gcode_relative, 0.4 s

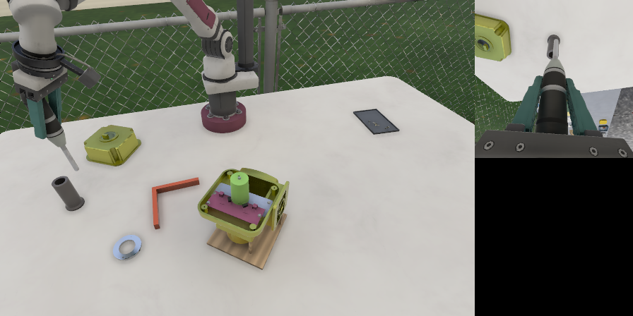R 332 -412 268, -16 -39 -91, 93 -37 0, 35. Camera 866 -125 561, -74 15 -65, 22 97 -4

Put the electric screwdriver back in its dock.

G91 G1 X-26.3 Y-56.0 Z-36.7 A-0.3 B-0.1 C-7.3 S25.5
